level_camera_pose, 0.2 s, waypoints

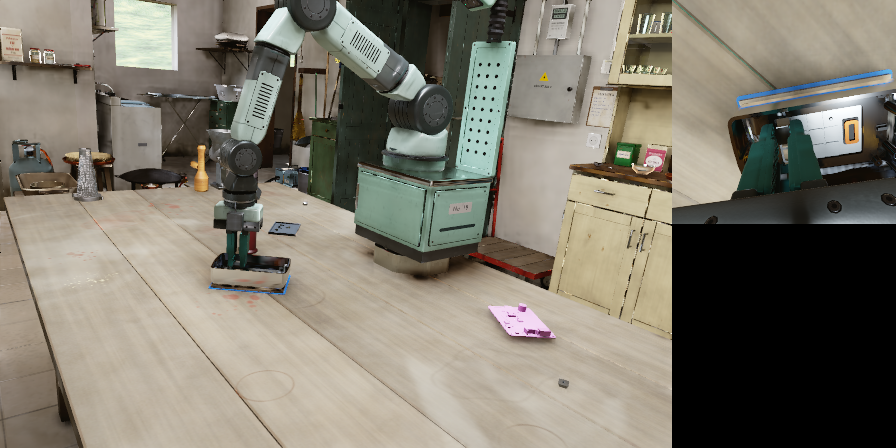R -184 379 1020, 0 100 0, 100 0 -3, 14. Camera 420, 2 27 96, 100 -8 0
R454595505500600500600500497014

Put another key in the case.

R454596505500600500600500497010
